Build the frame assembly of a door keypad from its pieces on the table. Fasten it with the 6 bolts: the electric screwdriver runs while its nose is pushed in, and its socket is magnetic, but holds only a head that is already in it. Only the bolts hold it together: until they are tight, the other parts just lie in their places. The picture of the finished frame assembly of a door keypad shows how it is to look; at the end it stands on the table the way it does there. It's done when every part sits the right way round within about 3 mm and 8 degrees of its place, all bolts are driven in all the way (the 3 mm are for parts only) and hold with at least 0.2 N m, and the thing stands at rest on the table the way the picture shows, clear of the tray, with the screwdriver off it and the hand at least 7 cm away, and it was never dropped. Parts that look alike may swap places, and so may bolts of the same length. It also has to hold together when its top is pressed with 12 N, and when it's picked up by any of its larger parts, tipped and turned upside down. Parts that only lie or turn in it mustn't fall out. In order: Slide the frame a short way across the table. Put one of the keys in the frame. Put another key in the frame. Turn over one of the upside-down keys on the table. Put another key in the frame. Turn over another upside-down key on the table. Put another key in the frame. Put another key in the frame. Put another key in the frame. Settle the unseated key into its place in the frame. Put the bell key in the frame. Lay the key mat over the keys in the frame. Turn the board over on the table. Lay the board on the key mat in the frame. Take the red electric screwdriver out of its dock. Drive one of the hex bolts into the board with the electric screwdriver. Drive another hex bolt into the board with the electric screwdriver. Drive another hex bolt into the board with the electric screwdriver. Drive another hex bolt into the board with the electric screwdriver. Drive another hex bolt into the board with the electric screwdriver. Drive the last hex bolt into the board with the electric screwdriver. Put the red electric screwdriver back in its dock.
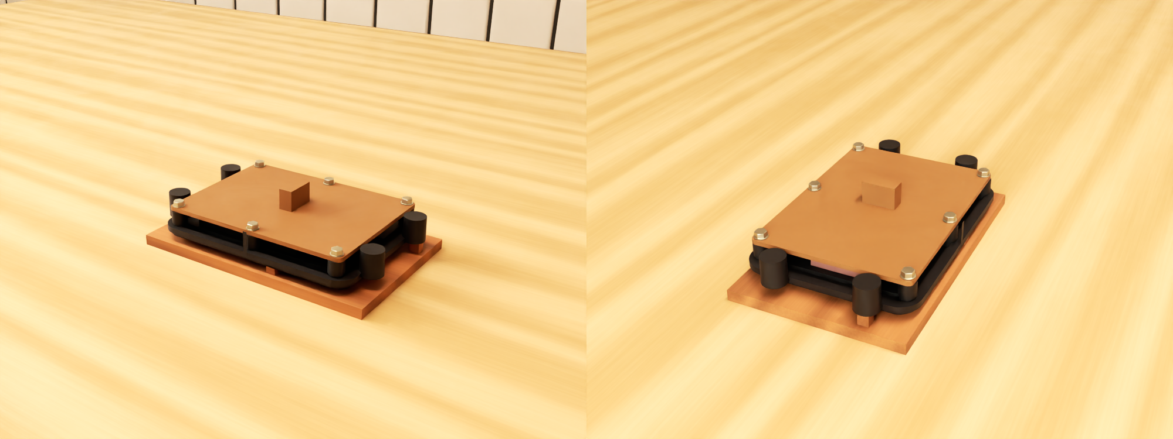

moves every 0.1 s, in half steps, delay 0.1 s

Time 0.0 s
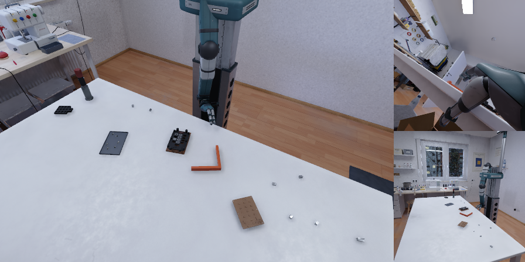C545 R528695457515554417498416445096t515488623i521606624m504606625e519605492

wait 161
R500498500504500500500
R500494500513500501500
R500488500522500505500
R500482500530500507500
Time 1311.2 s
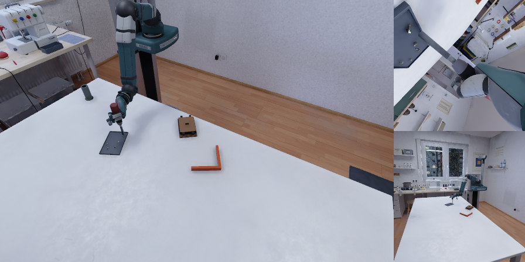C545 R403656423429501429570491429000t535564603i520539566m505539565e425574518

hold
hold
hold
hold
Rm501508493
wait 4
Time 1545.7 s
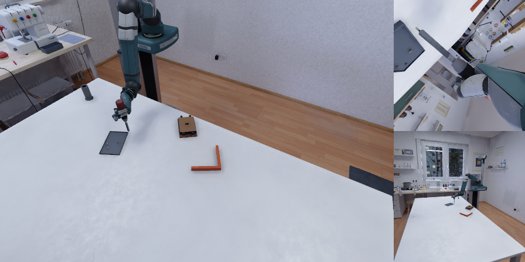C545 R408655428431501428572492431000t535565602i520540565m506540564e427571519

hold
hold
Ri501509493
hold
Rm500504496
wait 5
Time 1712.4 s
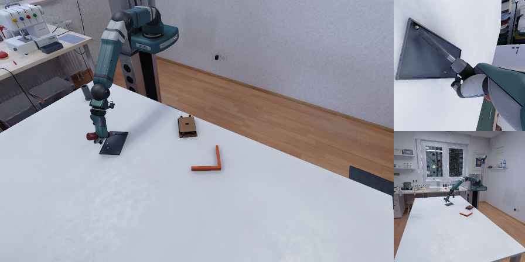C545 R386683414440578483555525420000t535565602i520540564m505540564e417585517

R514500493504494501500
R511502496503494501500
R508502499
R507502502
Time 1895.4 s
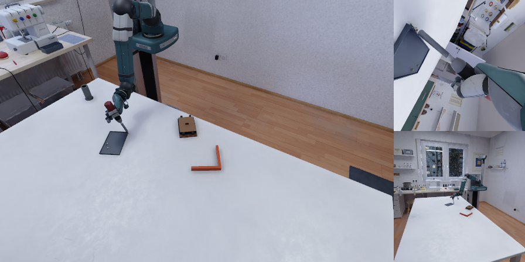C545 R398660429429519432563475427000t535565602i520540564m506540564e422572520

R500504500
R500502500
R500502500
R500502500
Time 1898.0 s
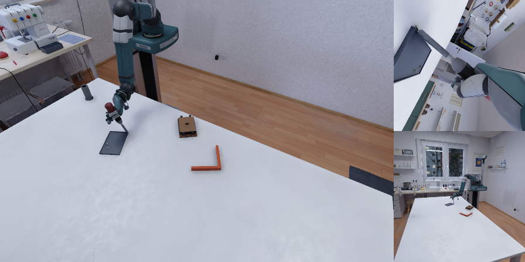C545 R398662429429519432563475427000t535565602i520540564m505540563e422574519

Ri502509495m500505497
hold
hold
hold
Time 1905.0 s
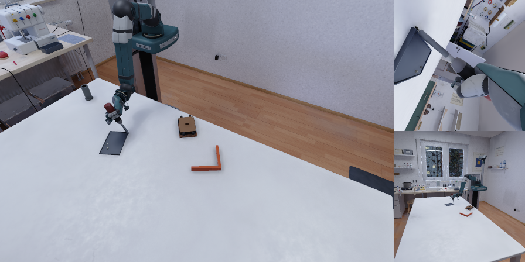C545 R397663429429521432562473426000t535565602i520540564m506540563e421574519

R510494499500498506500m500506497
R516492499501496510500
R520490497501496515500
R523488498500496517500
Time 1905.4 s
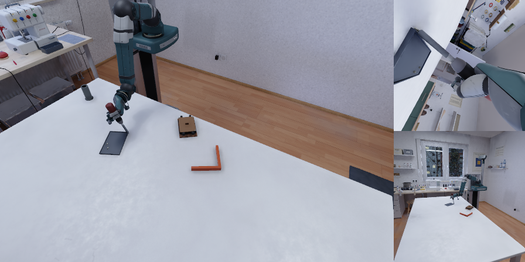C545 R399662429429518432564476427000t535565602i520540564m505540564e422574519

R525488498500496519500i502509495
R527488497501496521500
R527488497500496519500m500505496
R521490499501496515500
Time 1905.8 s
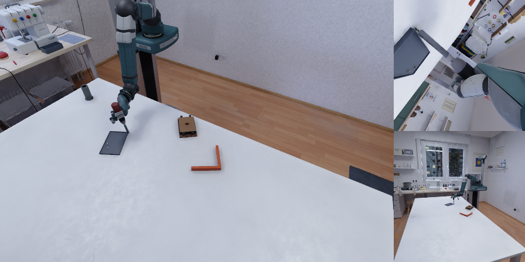C545 R404659428430507429570486430000t535565602i521540565m505540564e425573519

R515494499501498510500i501509494
R510496499502498506500
hold
hold
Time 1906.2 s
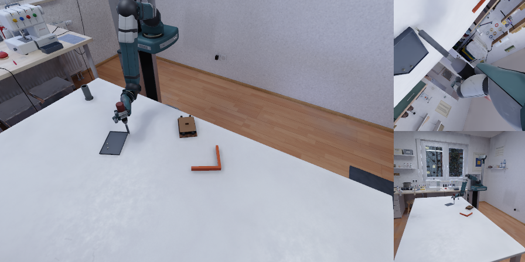C545 R408658428431501428572493431000t535565602i521540565m505540564e427573518

Ri501509494
hold
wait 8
Ri500509494
hold
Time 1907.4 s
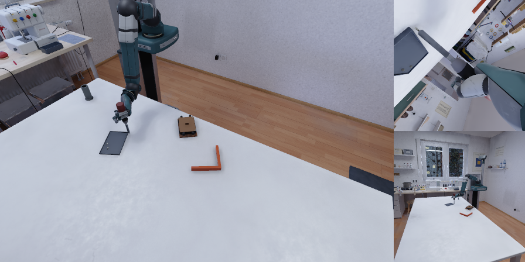C545 R408658428431501428572493431000t535565602i520540565m505540564e427573518

hold
hold
hold
Ri502509494
hold
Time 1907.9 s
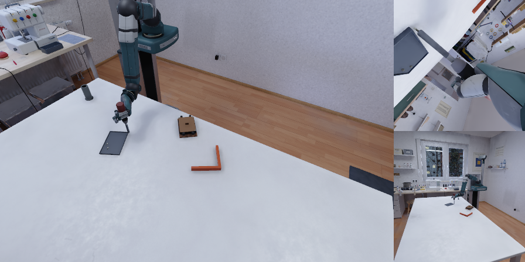C545 R408658428431501428572493431000t535565602i519540564m505540564e427573518

hold
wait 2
Rm501505496
hold
hold
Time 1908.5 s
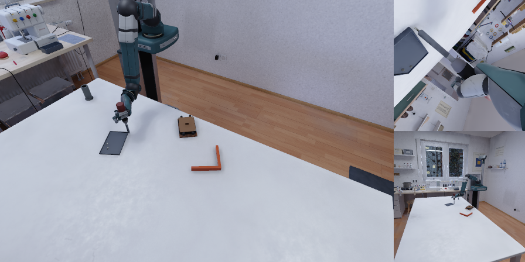C545 R408658428431501428572493431000t535565602i520540564m505540564e427573518

hold
Rm500505496
hold
hold
Ri501509495
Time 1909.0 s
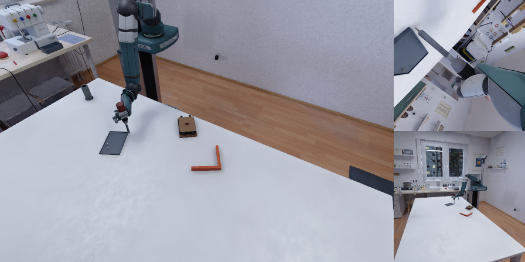C545 R408658428431501428572493431000t535565602i520540564m506540563e427573518

hold
hold
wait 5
Rm499505496
hold
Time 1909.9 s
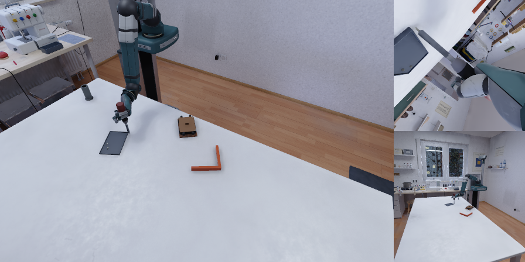C545 R408658428431501428572493431000t535565602i520540565m506540563e427573518

hold
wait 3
Rm501505497
Ri502509494
hold
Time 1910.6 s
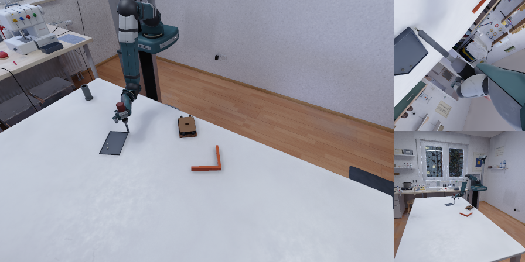C545 R408658428431501428572493431000t535565602i520540565m505540564e427573518

hold
hold
hold
hold
Ri501509494m500505496
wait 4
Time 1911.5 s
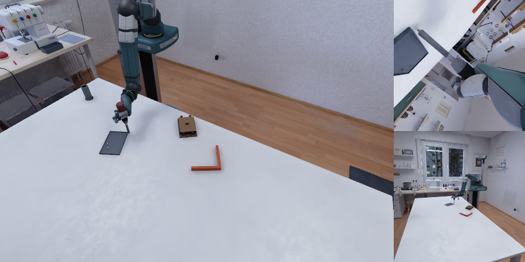C545 R408658428431501428572493431000t535565602i521540564m506540564e427573518

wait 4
Ri500509494
hold
hold
hold
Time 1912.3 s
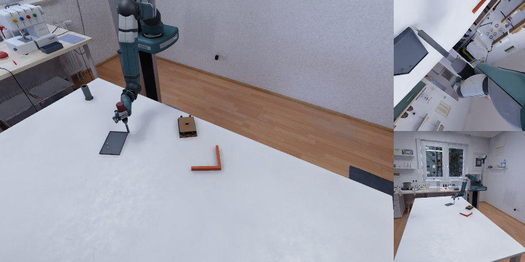C545 R408658428431501428572493431000t535565602i520540564m505540564e427573518

hold
hold
Ri502509495
hold
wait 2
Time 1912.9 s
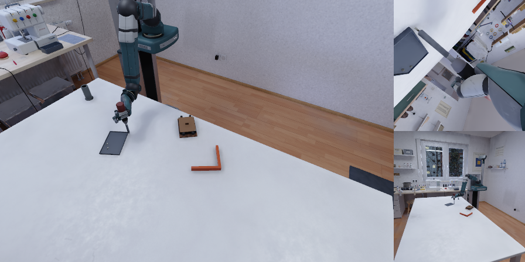C545 R408658428431501428572493431000t535565602i520540565m505540564e427573518

Ri501509494
hold
hold
hold
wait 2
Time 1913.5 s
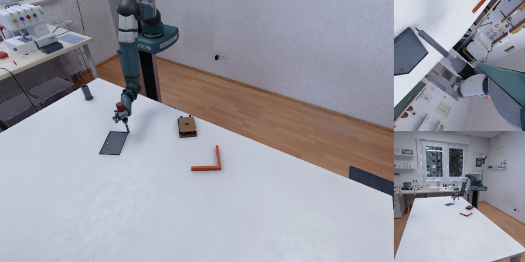C545 R408658428431501428572493431000t535565602i520540564m506540564e427573518

Rm499506496
hold
hold
hold
hold
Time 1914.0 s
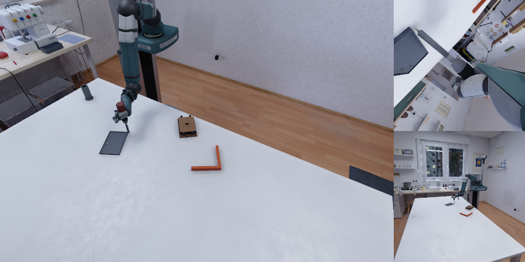C545 R408658428431501428572493431000t535565602i520540564m505540564e427573518

Rm501505496
hold
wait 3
R500496500
R501494502
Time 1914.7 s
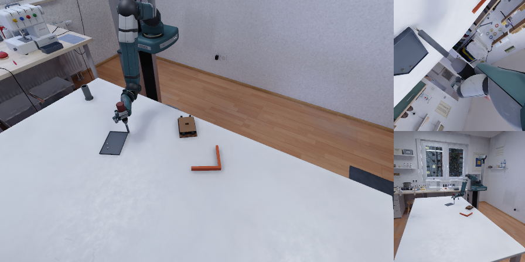C545 R408658428431501428572493431000t535565602i520540564m505540563e427573518

R501490502
R500488500
R500486500
R500482500
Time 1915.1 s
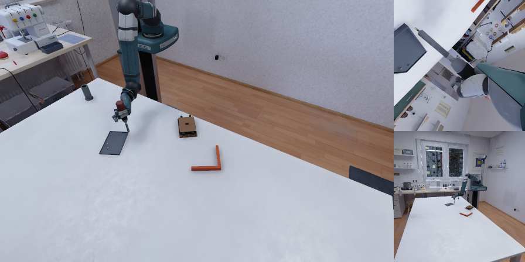C545 R408656428431501428572493431000t535565602i520540564m505540563e427571519

R500486500
R500492500
hold
hold
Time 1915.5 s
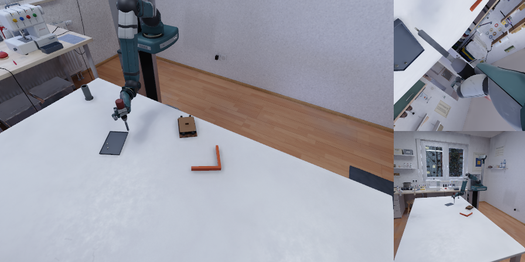C545 R408654428431501428572493431000t535565602i520540564m505540563e427569520

Rm500505497
hold
hold
hold
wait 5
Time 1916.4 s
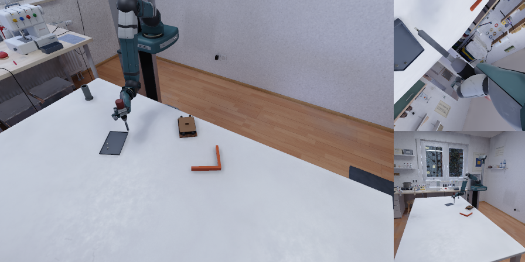C545 R408654428431501428572493431000t535565602i520540564m505540564e427569520

hold
hold
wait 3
Rm501505496
hold
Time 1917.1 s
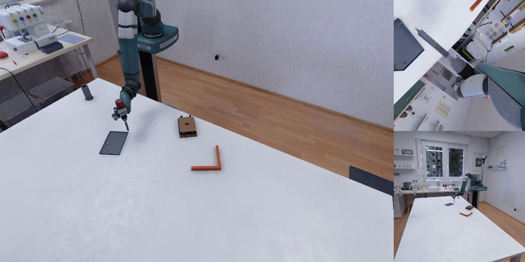C545 R408654428431501428572493431000t535565602i520540564m505540564e427569520

hold
Ri502509495m500505496
hold
hold
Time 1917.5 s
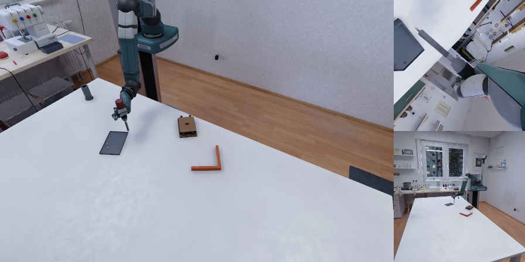C545 R408654428431501428572493431000t535565602i521540565m506540563e427569520

Ri501509494
hold
hold
hold
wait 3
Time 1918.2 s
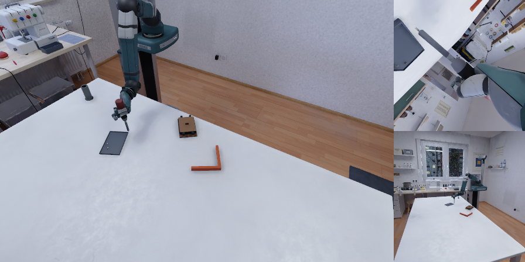C545 R408654428431501428572493431000t535565602i521540565m506540563e427569520

Rm499505497
hold
hold
Ri501509494
hold
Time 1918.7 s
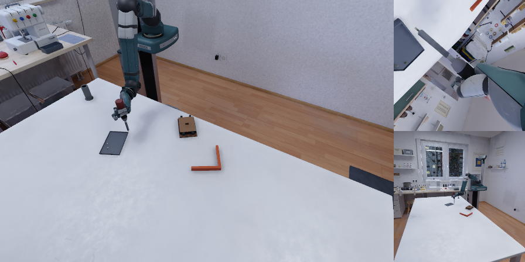C545 R408654428431501428572493431000t535565602i521540565m505540564e427569520

hold
Ri501509494
Rm501505496
hold
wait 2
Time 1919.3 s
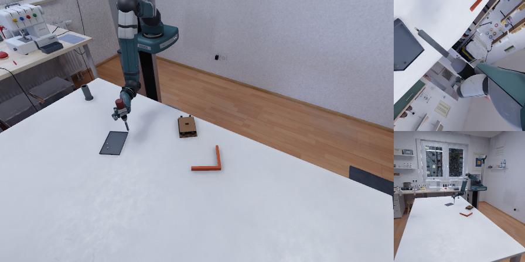C545 R408654428431501428572493431000t535565602i520540564m505540564e427569520

hold
hold
hold
hold
hold
hold
hold
hold
hold
Rm500505496
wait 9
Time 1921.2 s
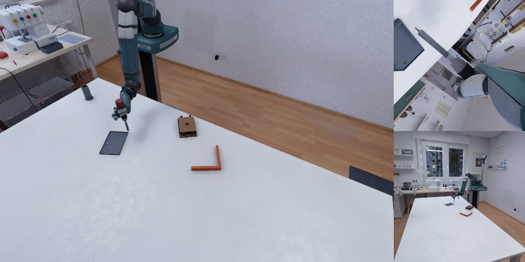C545 R408654428431501428572493431000t535565602i520540564m505540563e427569520

hold
hold
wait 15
R509492501500498500500
R520482502500496500500
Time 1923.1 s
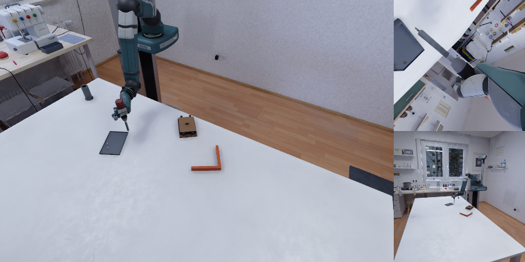C545 R408654428431501428572493431000t535565602i520540564m505540563e427569520

R542482505502494499500
R565490509502490499500
R580494512499486498500
R589494513499484498500
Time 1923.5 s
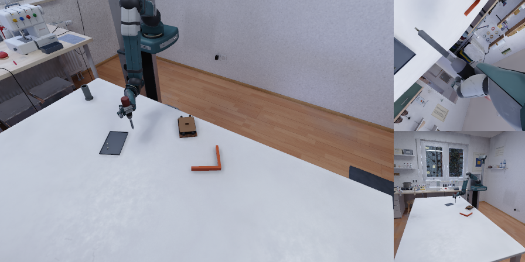C545 R417651429435501424576494435000t535565602i520540564m505540563e432566521

R590492515500484500500
R589492518500484500500m499505497
R589490520502484499500
R589492520502484499500m500505497
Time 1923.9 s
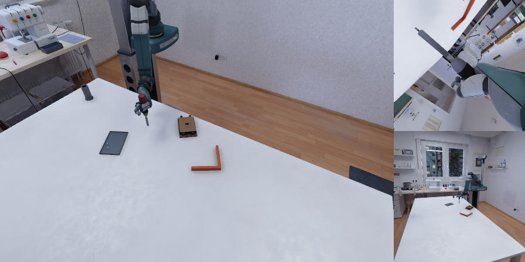C545 R437650432444501417583493444000t535565602i520540564m505540564e440564522

R589492524500484500500
R590492528499484498500
R590490532501482497500
R590490534502482499500
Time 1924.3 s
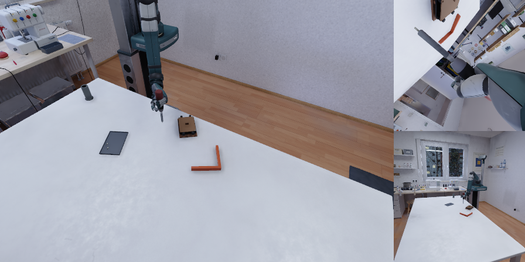C545 R456648437454501411589493454000t535565602i520540564m505540564e449561524

R587490537500482500500
R587492542500482500500
R580494542500484500500
R573492538500484500500
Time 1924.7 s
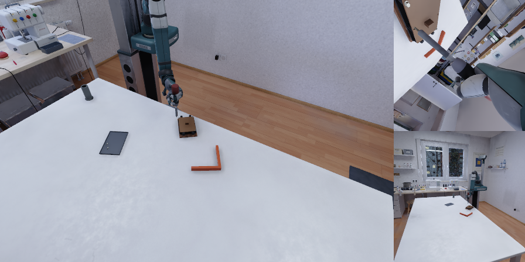C545 R475646445466501406594493466000t535565602i520540564m505540564e458558528

R557494531502488499500
R543494525502490499500m501505496
R525496517
R511498509
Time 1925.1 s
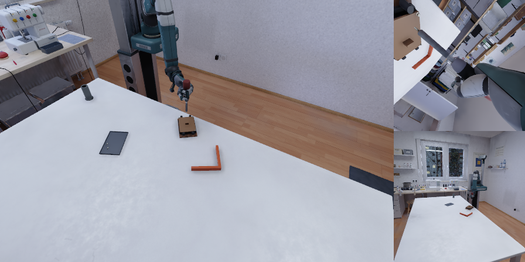C545 R488645452475502403597493475000t535565602i520540564m505540564e464557531

hold
Rm500505496
hold
hold
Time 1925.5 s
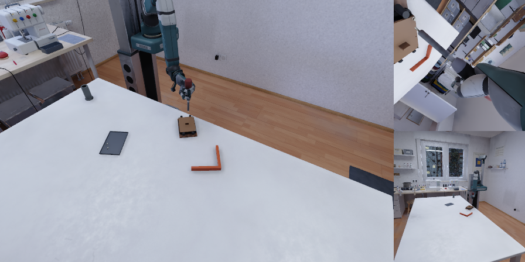C545 R490645453476501403597493476000t535565602i520540564m506540563e465556532

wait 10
Rm499505497
hold
hold
hold
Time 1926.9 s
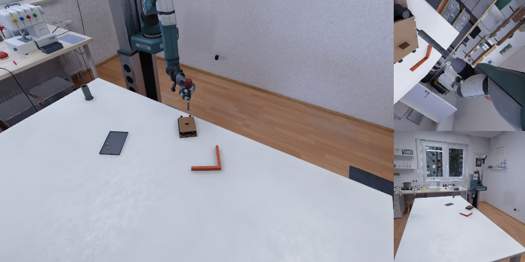C545 R490645453476501403597493476000t535565602i520540564m505540564e465557532

hold
Rm501505496
hold
hold
hold
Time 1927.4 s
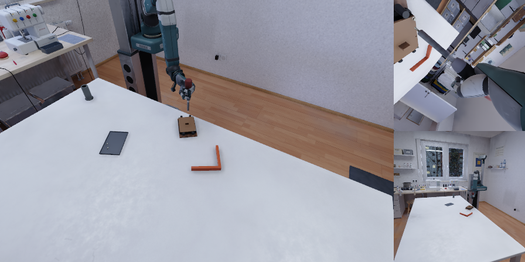C545 R490645453476501403597493476000t535565602i520540564m505540564e465557532

hold
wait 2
Ri502509495
hold
hold
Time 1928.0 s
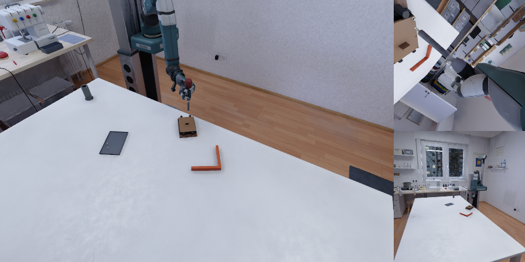C545 R490645453476501403597493476000t535565602i520540565m506540564e465557532

hold
Ri501509494
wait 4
Ri500509494
hold
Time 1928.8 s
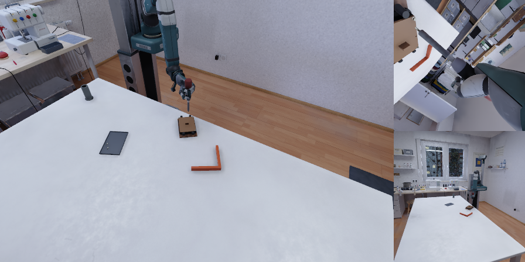C545 R490645453476501403597493476000t535565602i521540565m506540564e465557532

hold
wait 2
Rm500505496
Ri502509494
hold
